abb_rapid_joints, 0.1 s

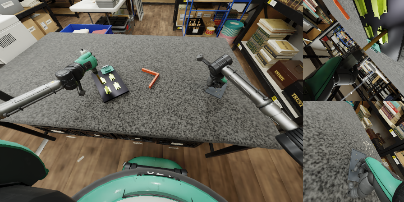R joints 50 38 -47 88 24 -92 81, 574 -273 30, -9 9 -99, 65 -75 -13, 22, tips 16 21 112, 16 72 113, 6 44 72, -10 40 64, -21 39 58. L joints 19 71 -29 109 -22 -31 0, 604 418 173, 75 65 -8, -64 75 15, 0, tips 35 -64 103, 20 -39 66, 5 -38 66, -9 -33 63, -21 -32 60. Torso joints 230. Base. Camera 136 8 508, 55 7 -83, 10 -99 -2
T_ROB_R: MoveAbsJ [50.0,38.2,-46.8,88.3,24.2,-92.0,80.9], vmax, fine, tool0;
T_ROB_R: g_MoveTo 22.2;
T_ROB_R: Set_thumb [15.5,20.6,112.3];
T_ROB_R: Set_index [16.3,72.2,113.1];
T_ROB_R: Set_middle [6.1,43.5,72.0];
T_ROB_R: Set_ring [-9.8,40.3,64.2];
T_ROB_R: Set_little [-21.4,39.3,57.8];
T_ROB_L: MoveAbsJ [18.9,71.1,-28.8,108.9,-22.2,-31.2,-0.4], vmax, fine, tool0;
T_ROB_L: g_MoveTo 0.0;
T_ROB_L: Set_thumb [34.5,-64.2,102.7];
T_ROB_L: Set_index [20.0,-39.3,66.2];
T_ROB_L: Set_middle [5.4,-37.9,66.2];
T_ROB_L: Set_ring [-9.3,-33.5,62.6];
T_ROB_L: Set_little [-21.5,-31.6,60.3];
Set_torso [229.8];
Set_base [0.0,0.0,0.0];

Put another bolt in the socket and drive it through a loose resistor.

T_ROB_R: MoveAbsJ [49.0,40.1,-47.4,90.9,21.7,-90.6,81.8], vmax, fine, tool0;
T_ROB_R: g_MoveTo 0.1;
T_ROB_R: Set_thumb [17.5,37.6,106.3];
T_ROB_R: Set_index [19.3,56.2,106.1];
T_ROB_R: Set_middle [6.0,43.5,69.0];
T_ROB_R: Set_ring [-9.8,40.3,61.2];
T_ROB_R: Set_little [-20.4,40.3,54.8];
T_ROB_L: MoveAbsJ [18.2,70.2,-28.7,108.4,-24.3,-31.1,0.1], vmax, fine, tool0;
T_ROB_L: Set_thumb [34.0,-65.3,102.0];
T_ROB_L: Set_index [20.8,-47.2,57.2];
T_ROB_L: Set_middle [4.9,-44.9,58.4];
T_ROB_L: Set_ring [-10.1,-40.6,52.7];
T_ROB_L: Set_little [-21.6,-38.8,48.5];
Set_base [0.0,0.1,0.0];
